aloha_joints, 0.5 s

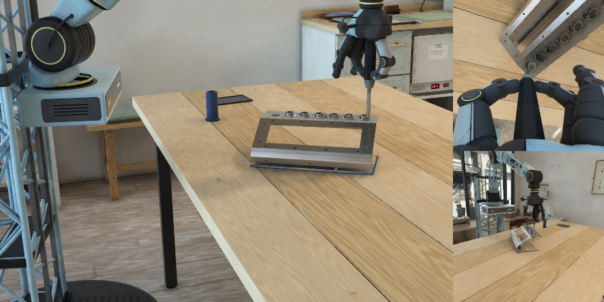R joints 15 42 23 80 -15 60 -106, 837 1 224, 0 4 -100, -43 90 4, 21, tips 0 -26 158, 30 95 177, 0 19 160, -30 95 176. Torso joints 464. Camera 408 -1680 579, 3 95 -31, 100 -4 -3
[0.267, 0.736, 0.407, 1.399, -0.261, 1.055, -1.842, 0.14, 0.000, -0.026, 0.158, 0.030, 0.095, 0.177, 0.000, 0.019, 0.160, -0.030, 0.095, 0.176, 0.464]

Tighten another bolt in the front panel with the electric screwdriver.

[0.276, 0.691, 0.418, 1.462, -0.247, 1.042, -1.834, 0.04, 0.000, -0.014, 0.152, 0.030, 0.095, 0.176, 0.000, 0.000, 0.150, -0.030, 0.095, 0.176, 0.464]
